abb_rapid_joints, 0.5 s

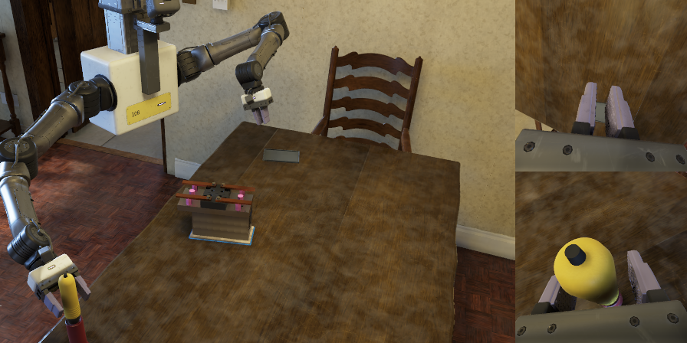R joints 80 67 -93 47 -39 26 -53, 653 -709 165, 88 0 -47, 0 -100 0, 60. L joints 126 46 -118 126 -95 69 9, 474 190 261, 41 0 -91, -86 -33 -38, 15. Torso joints 477. Base. Camera 1516 -1131 1046, -54 67 -51, 77 64 4
T_ROB_R: MoveAbsJ [80.5,67.1,-92.6,46.7,-39.1,26.0,-52.9], vmax, fine, tool0;
T_ROB_R: g_MoveTo 60.4;
T_ROB_L: MoveAbsJ [126.4,45.5,-118.3,126.1,-94.5,69.4,8.6], vmax, fine, tool0;
T_ROB_L: g_MoveTo 14.8;
Set_torso [477.1];
Set_base [0.0,0.0,0.0];

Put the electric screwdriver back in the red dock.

T_ROB_R: MoveAbsJ [82.6,70.9,-94.8,52.7,-41.8,24.5,-49.3], vmax, fine, tool0;
T_ROB_R: g_MoveTo 70.3;
T_ROB_L: MoveAbsJ [126.4,45.5,-118.3,126.2,-94.5,69.4,8.6], vmax, fine, tool0;
